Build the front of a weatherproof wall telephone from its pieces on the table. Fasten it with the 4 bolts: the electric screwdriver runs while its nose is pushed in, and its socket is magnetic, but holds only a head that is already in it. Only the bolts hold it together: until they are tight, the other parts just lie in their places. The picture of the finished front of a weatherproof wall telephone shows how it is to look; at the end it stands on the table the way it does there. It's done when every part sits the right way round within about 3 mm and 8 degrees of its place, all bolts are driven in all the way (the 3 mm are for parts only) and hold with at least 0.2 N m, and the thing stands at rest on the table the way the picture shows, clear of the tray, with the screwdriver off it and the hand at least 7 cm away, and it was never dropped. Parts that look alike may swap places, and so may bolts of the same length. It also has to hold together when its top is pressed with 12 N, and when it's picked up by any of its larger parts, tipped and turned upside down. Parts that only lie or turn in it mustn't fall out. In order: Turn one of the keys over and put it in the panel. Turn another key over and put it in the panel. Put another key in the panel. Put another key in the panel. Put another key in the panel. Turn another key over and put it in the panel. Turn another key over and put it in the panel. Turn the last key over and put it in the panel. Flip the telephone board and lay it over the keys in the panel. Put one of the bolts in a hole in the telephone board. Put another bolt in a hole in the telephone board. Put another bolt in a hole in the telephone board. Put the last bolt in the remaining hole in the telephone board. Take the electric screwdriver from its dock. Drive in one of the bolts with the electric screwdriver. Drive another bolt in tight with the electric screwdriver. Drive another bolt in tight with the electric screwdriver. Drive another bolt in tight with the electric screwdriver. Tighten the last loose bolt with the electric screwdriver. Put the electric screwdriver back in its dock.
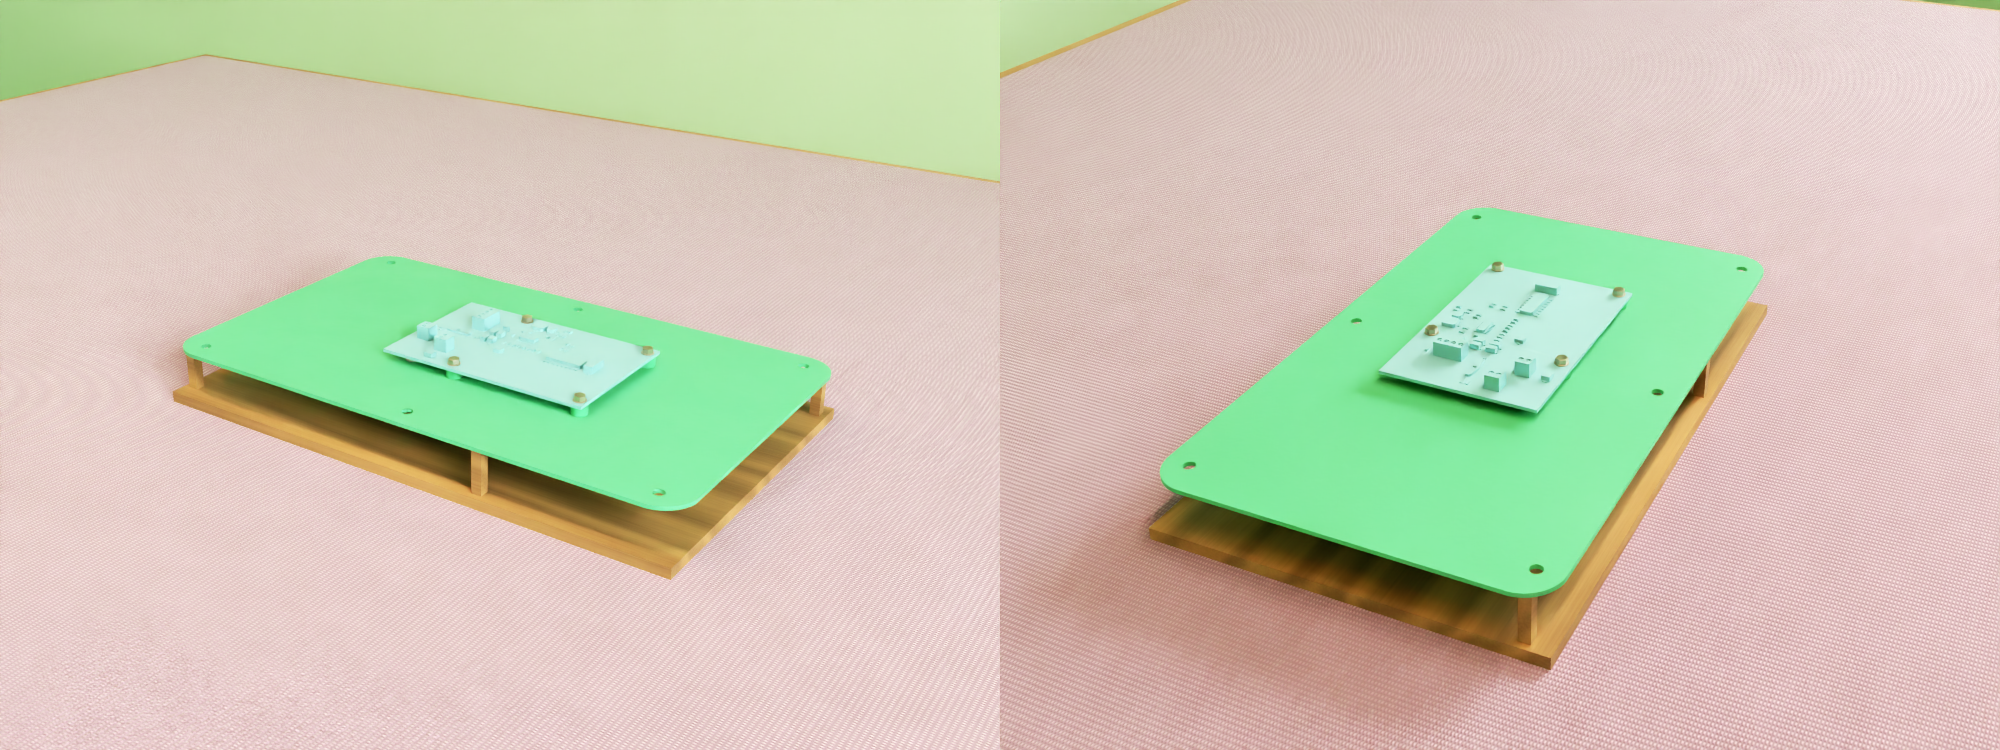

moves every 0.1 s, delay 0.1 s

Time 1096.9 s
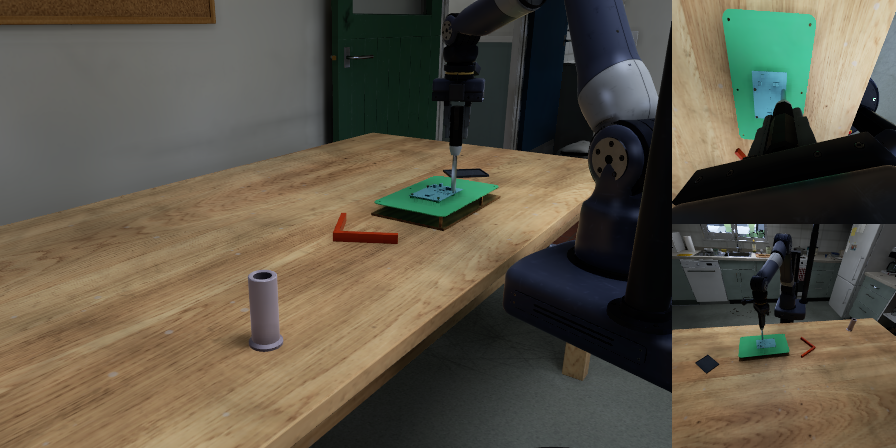C519 R569563578501600499595499468028e597470505

hold
hold
hold
hold
hold
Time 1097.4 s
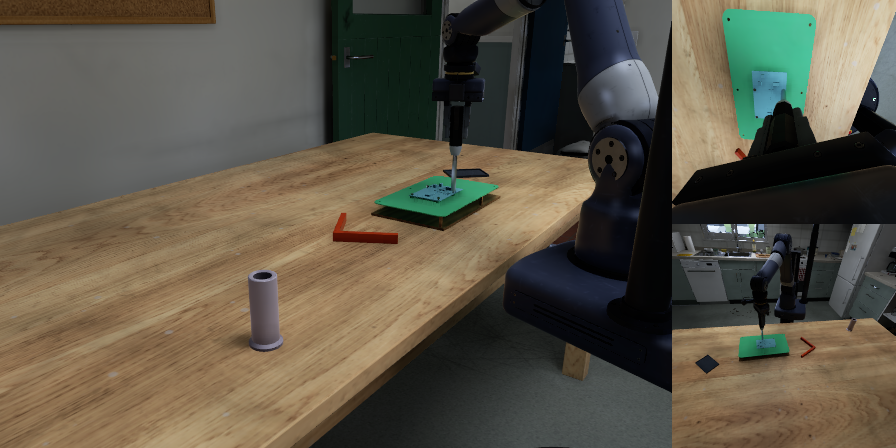C519 R569563578501600499595499468028e597470505

hold
hold
hold
hold
hold
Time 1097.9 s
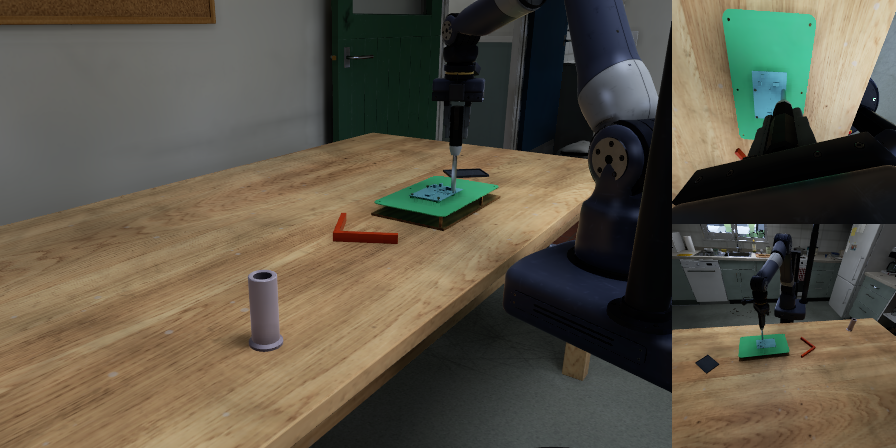C519 R569563578501600499595499468028e597470505

hold
hold
hold
hold
hold
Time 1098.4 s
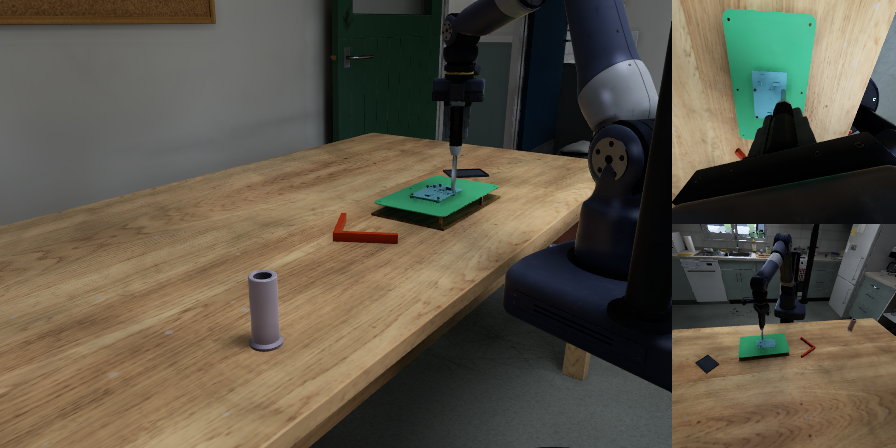C519 R569563578501600499595499468028e597470505

hold
hold
hold
hold
hold
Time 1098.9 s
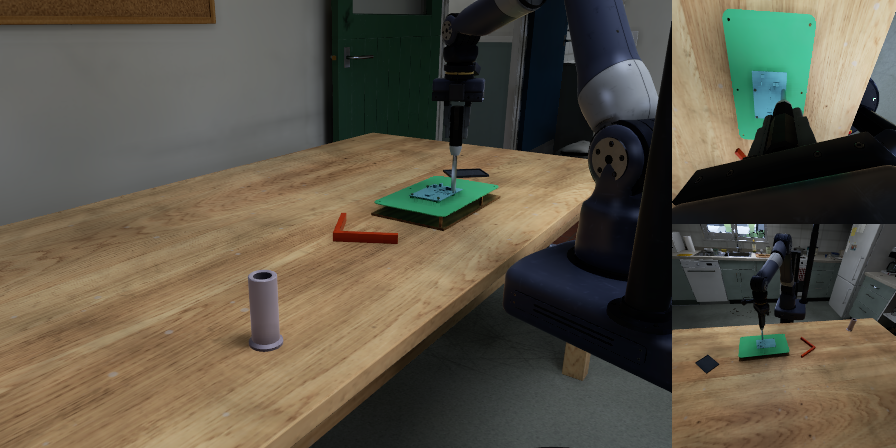C519 R569563578501600499595499468028e597470505

hold
hold
hold
hold
hold
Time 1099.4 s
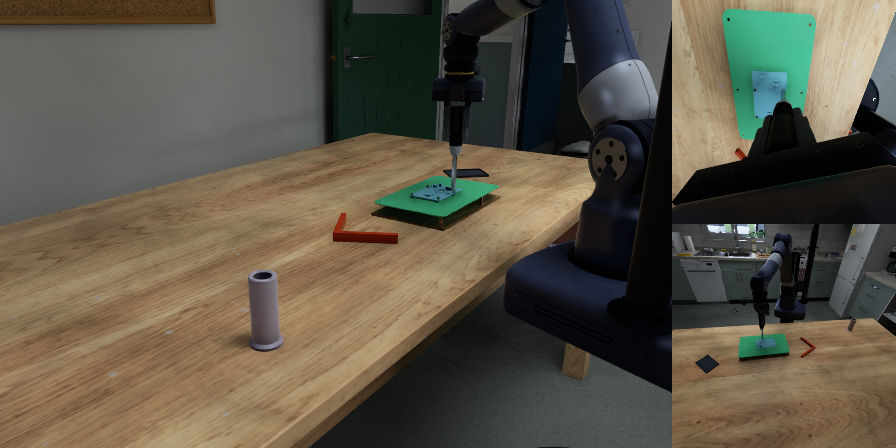C519 R569563578501600499595499468028e597470505

hold
hold
hold
hold
hold
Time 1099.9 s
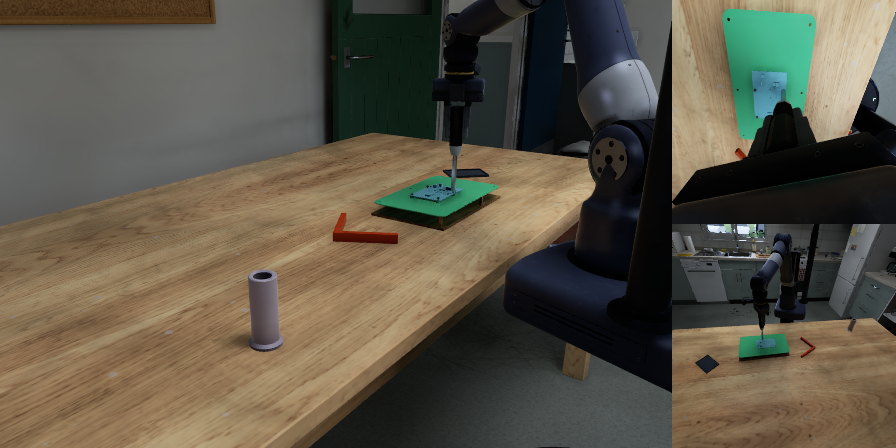C519 R569563578501600499595499468028e597470505

hold
hold
hold
hold
hold
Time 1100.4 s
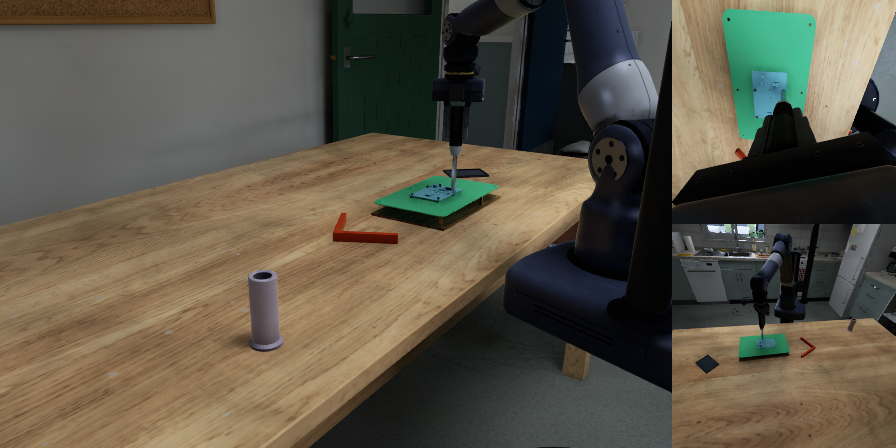C519 R569563578501600499595499468028e597470505

hold
hold
hold
hold
hold
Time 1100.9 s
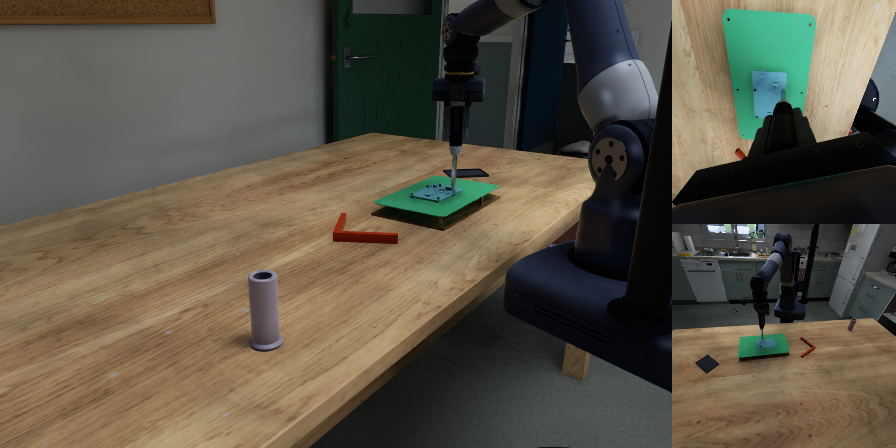C519 R569563578501600499595499468028e597470505

hold
hold
hold
hold
hold
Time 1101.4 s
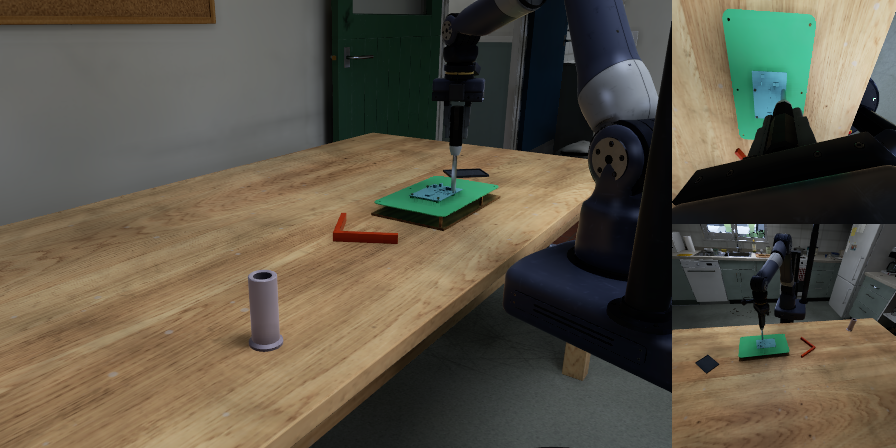C519 R569563578501600499595499468028e597470505

hold
hold
hold
hold
hold
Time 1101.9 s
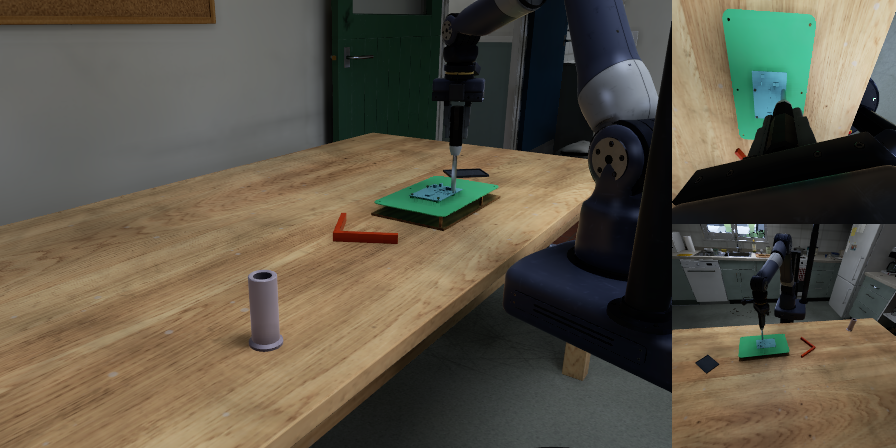C519 R569563578501600499595499468028e597470505

hold
hold
hold
hold
hold
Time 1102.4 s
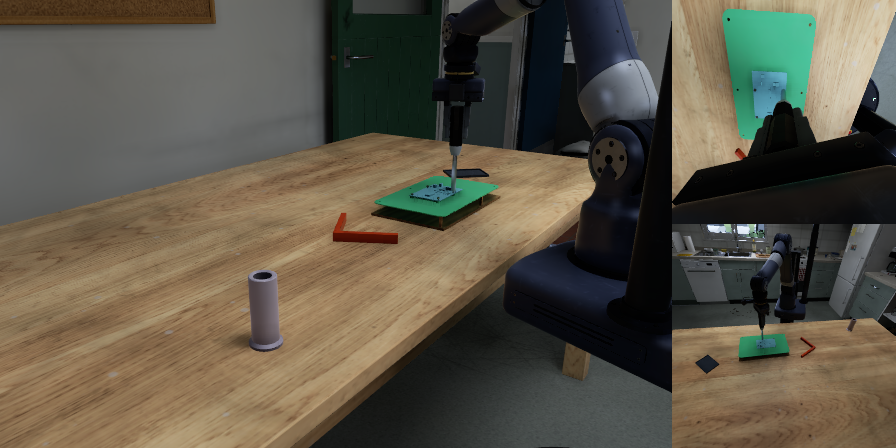C519 R569563578501600499595499468028e597470505

hold
hold
hold
hold
hold
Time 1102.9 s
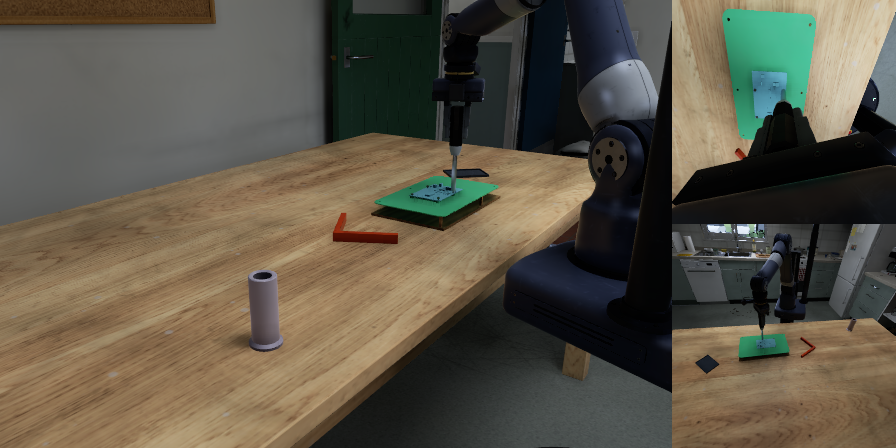C519 R569563578501600499595499468028e597470505

hold
hold
hold
hold
hold
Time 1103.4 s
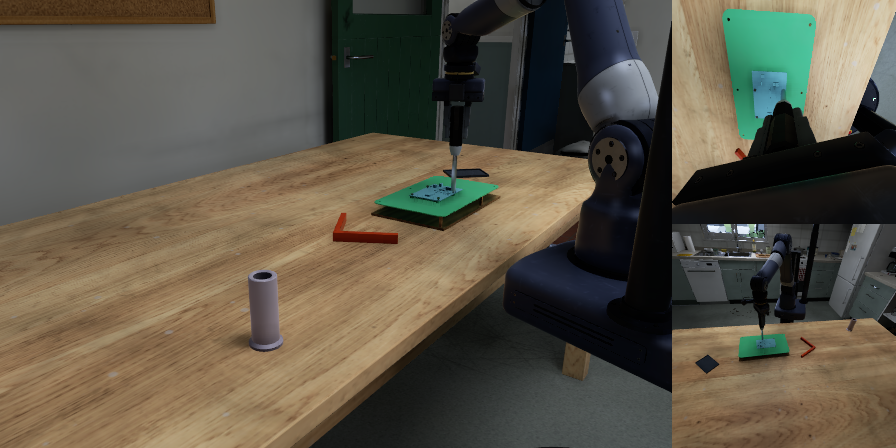C519 R569563578501600499595499468028e597470505

hold
hold
hold
hold
hold
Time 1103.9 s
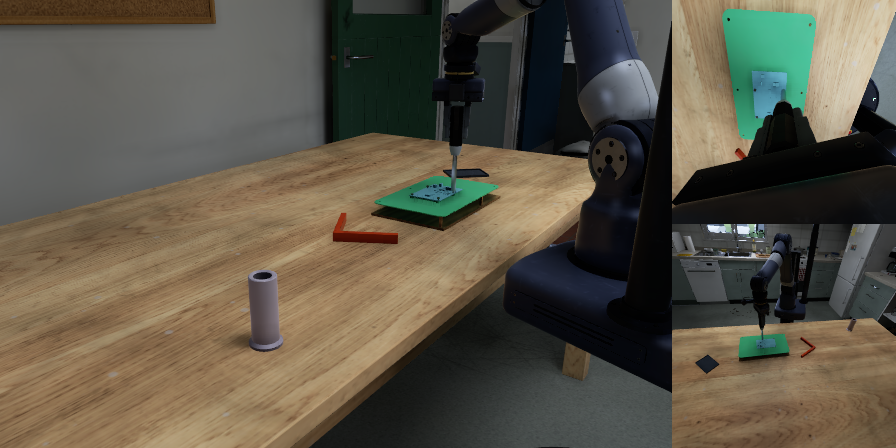C519 R569563578501600499595499468028e597470505

hold
hold
hold
hold
hold
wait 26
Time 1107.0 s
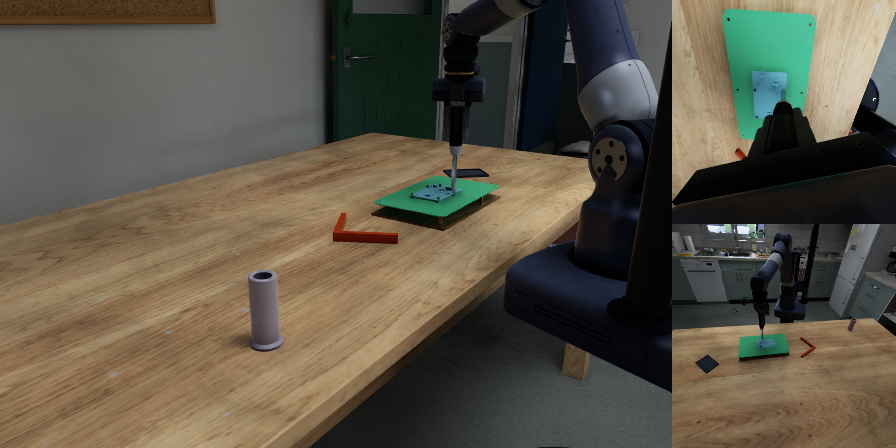C519 R569563578501600499595499468028e597470505

hold
hold
hold
hold
hold
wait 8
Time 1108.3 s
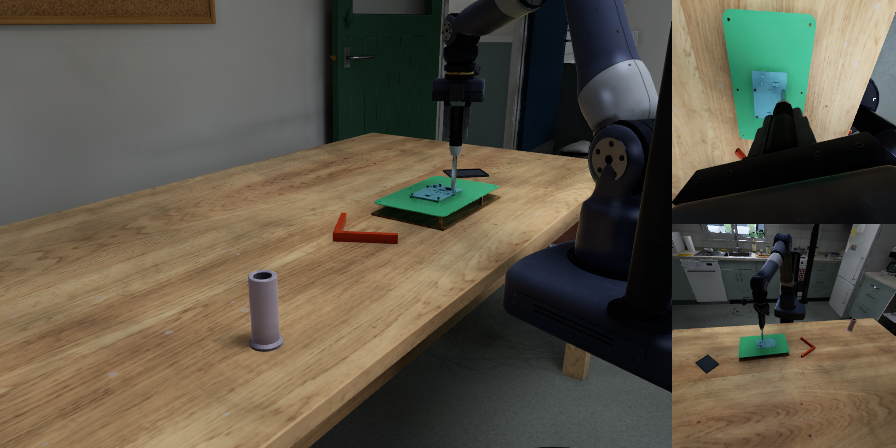C519 R569563578501600499595499468028e597470505

hold
hold
hold
hold
hold
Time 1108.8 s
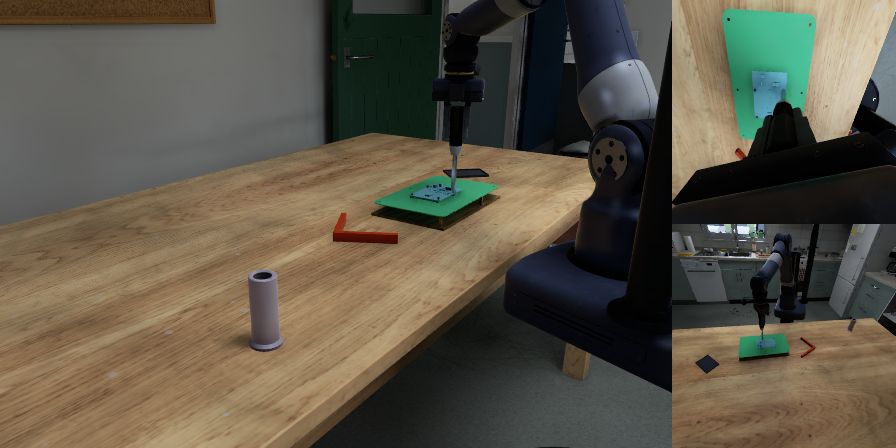C519 R569563578501600499595499468028e597470505

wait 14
R501499500
R501501500
R501504500
R501505500
hold
hold
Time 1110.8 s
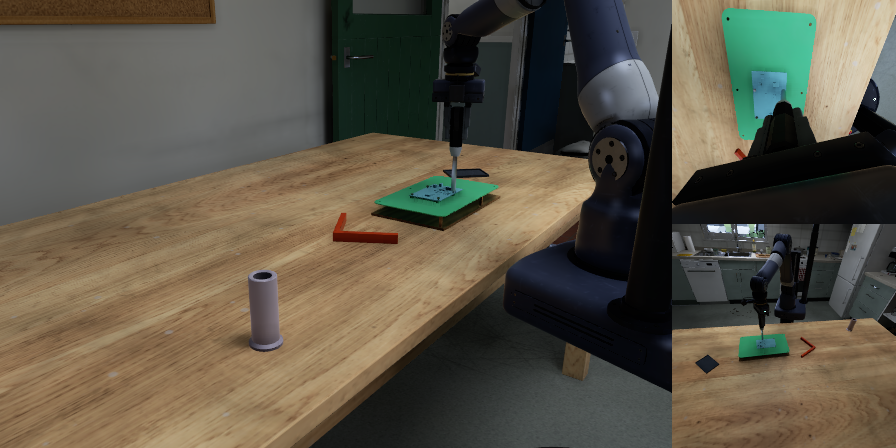C519 R569563578501600499595499469028e597471506

hold
R500503500
hold
hold
R501503500
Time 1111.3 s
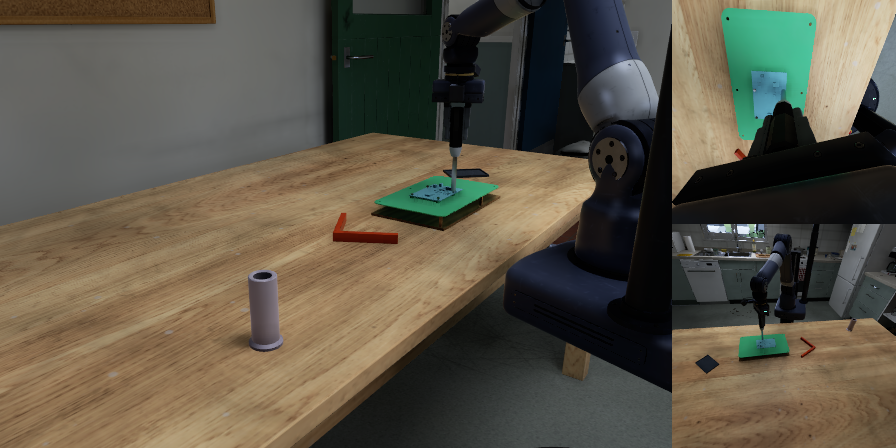C519 R569563578501600499595499468028e597471506

hold
hold
R500504500
hold
hold
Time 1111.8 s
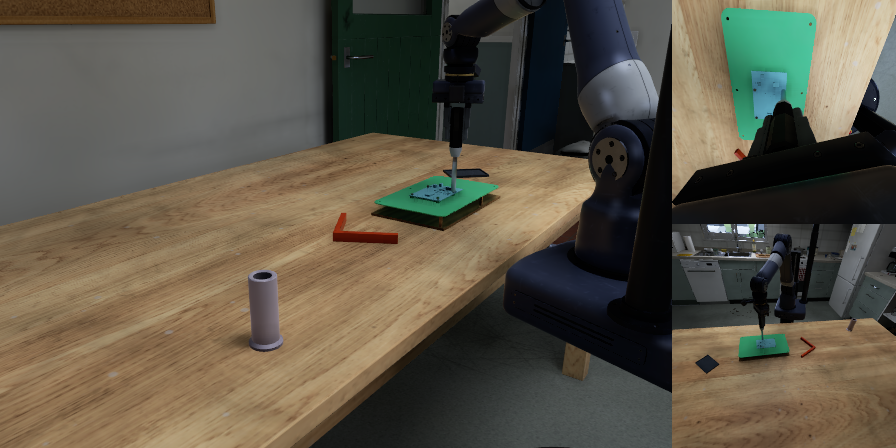C519 R569564578501600499595499468028e597471506

hold
hold
hold
hold
hold
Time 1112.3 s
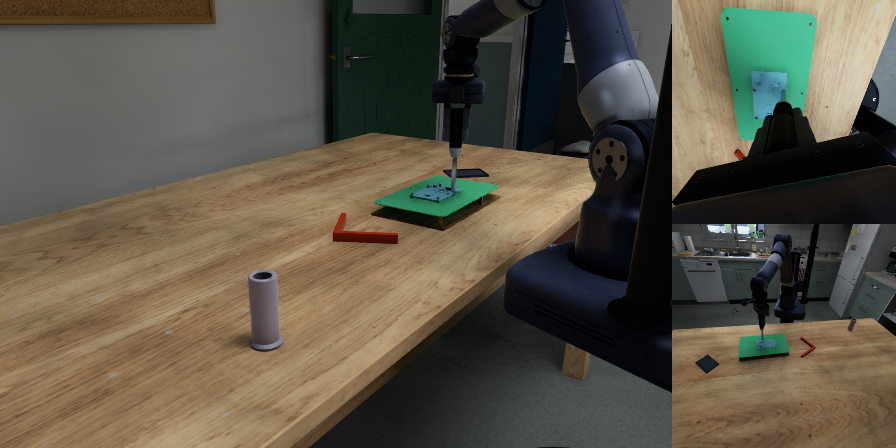C519 R569564578501600499595499468028e597471506

R501502500
hold
hold
hold
R501503500
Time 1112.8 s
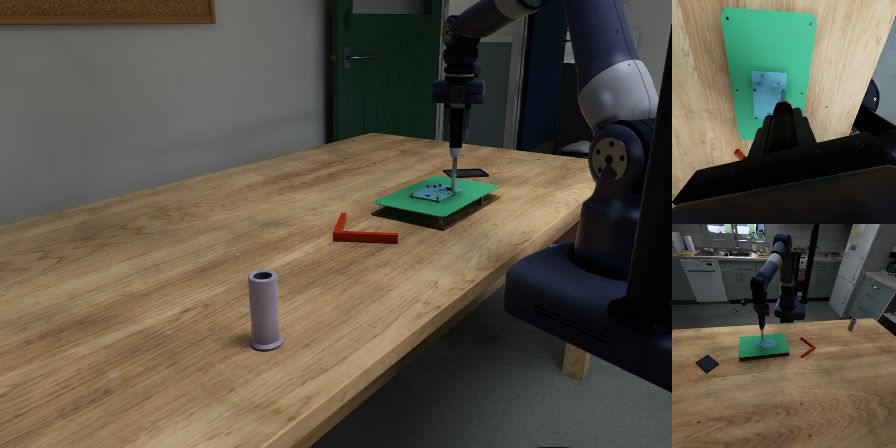C519 R569564578501600499595499469028e597471506

hold
R500503500
R500503500
hold
R501503500
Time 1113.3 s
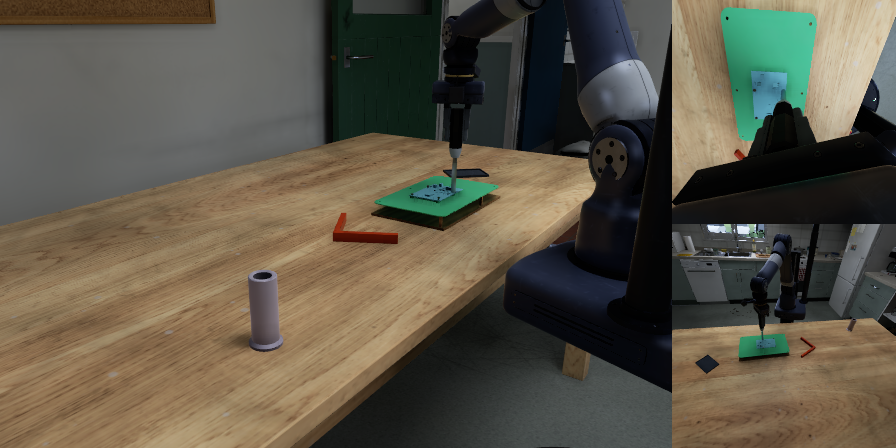C519 R569564578501600499595499468028e597471506

hold
R501503500
hold
hold
R500504500
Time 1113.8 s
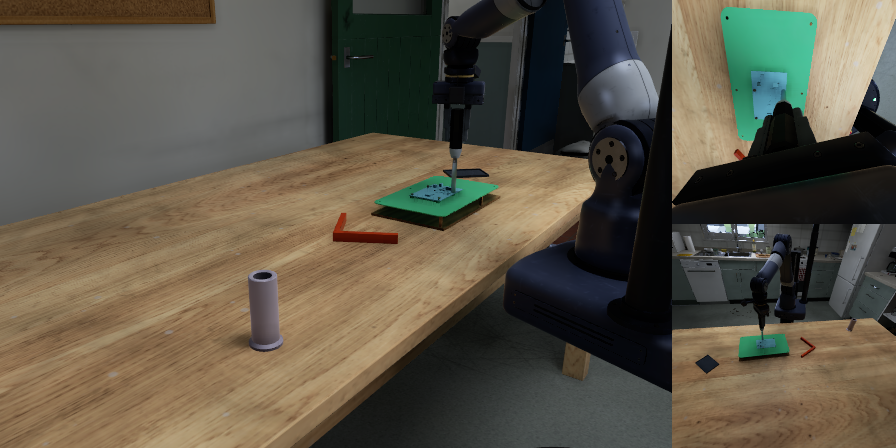C519 R569564578500600499595499469028e597471506

hold
R500503500
hold
hold
hold
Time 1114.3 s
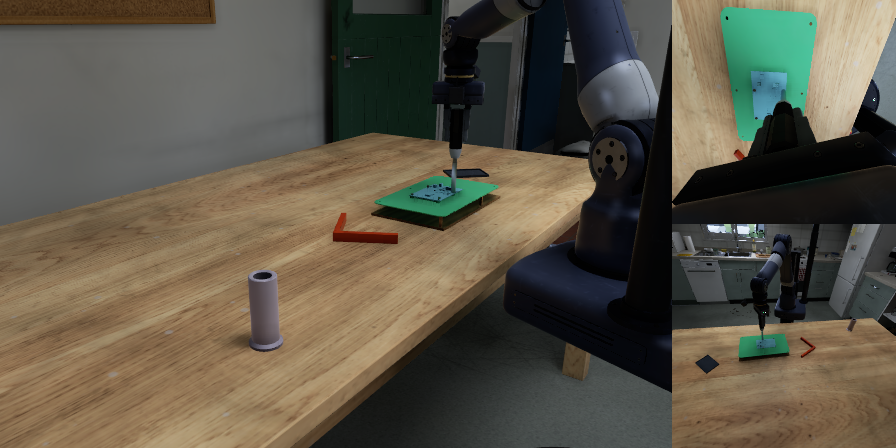C519 R569564578501600499595499469028e597471506

hold
hold
R501504500
hold
R501503500
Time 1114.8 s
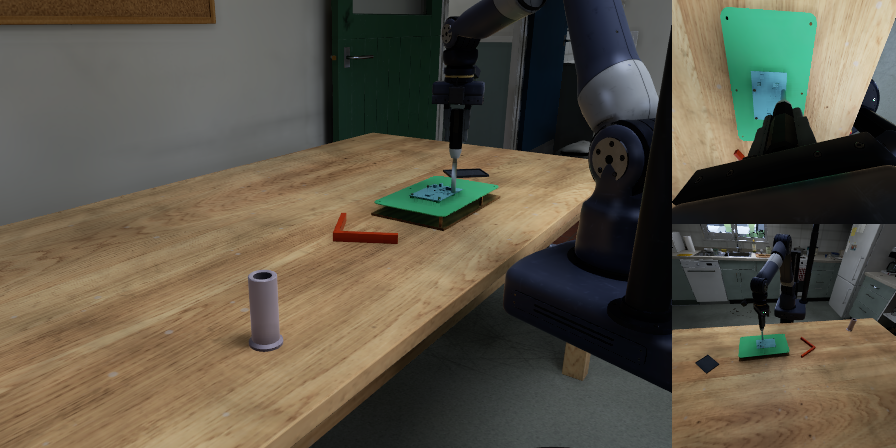C519 R569564578501600499595499469028e597471506

hold
hold
hold
hold
hold
hold
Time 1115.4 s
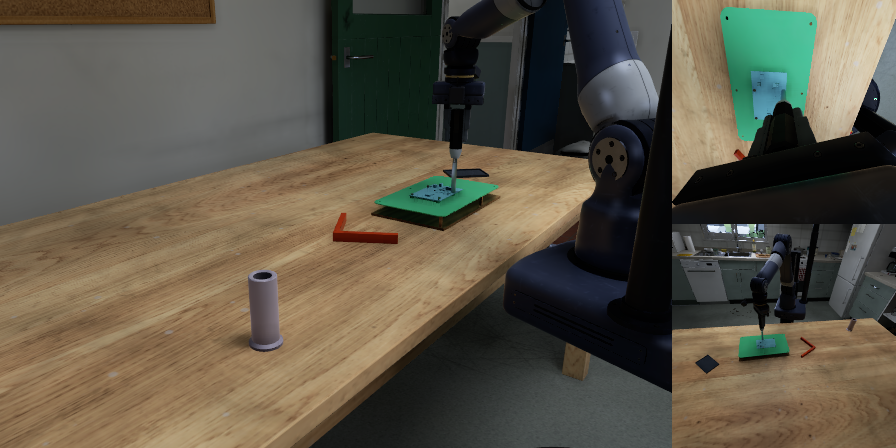C519 R569564578500600499595499469028e597471506

hold
hold
hold
hold
hold
hold
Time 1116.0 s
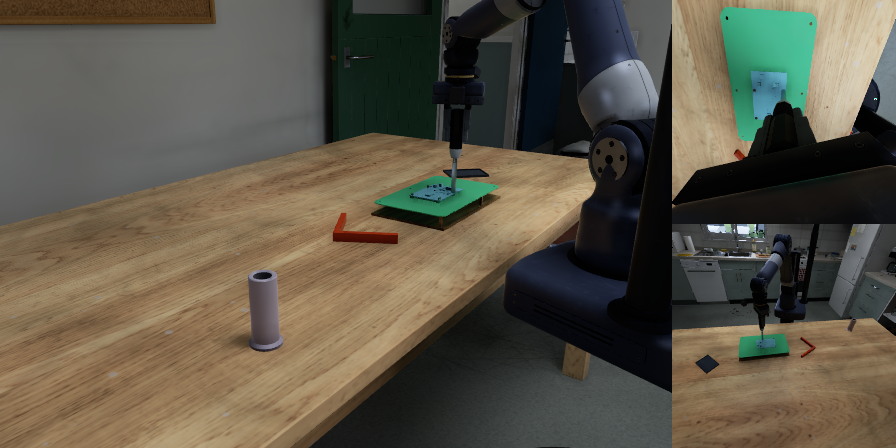C519 R569564578500600499595499469028e597471506

hold
hold
hold
hold
hold
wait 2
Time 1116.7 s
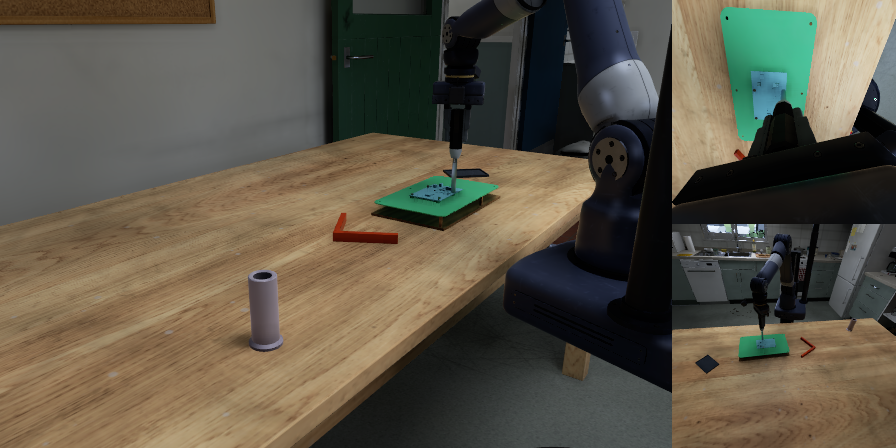C519 R569564578500600499595499469028e597471506

hold
hold
hold
hold
hold
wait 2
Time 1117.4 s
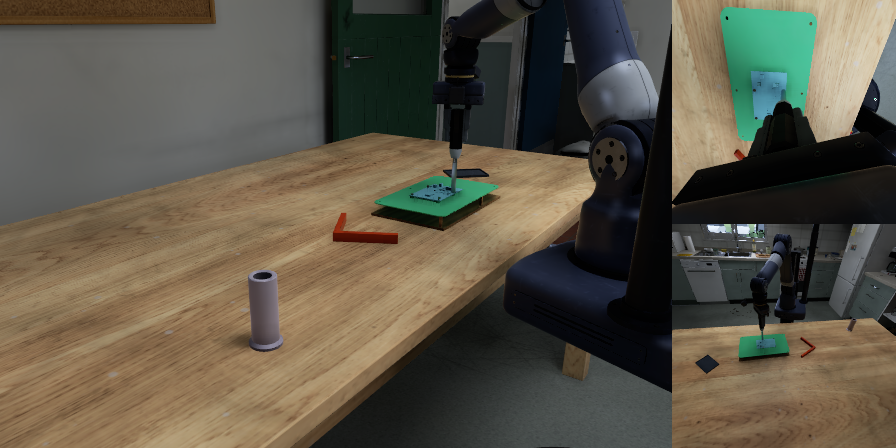C519 R569564578500600499595499469028e597471506

hold
hold
hold
hold
hold
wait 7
